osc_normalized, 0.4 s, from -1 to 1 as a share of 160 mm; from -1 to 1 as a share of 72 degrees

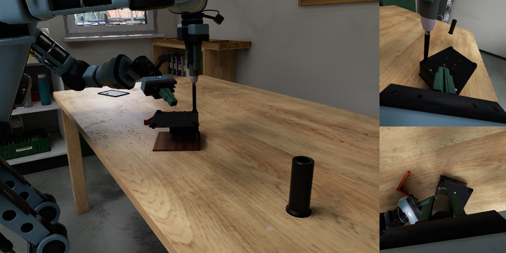R 548 -233 227, 1 0 -100, 0 -100 0, 35. L 493 -187 111, 7 -90 -42, -99 -10 3, 2. Base. Camera 51 -1098 356, 46 83 -31, 87 -49 -2

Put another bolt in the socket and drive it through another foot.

[0.000, -0.001, -0.002, 0.000, 0.000, 0.000, 1.00, 0.004, -0.199, -0.111, -0.017, -0.022, -0.007, 1.00, 0.000, 0.000, 0.000]
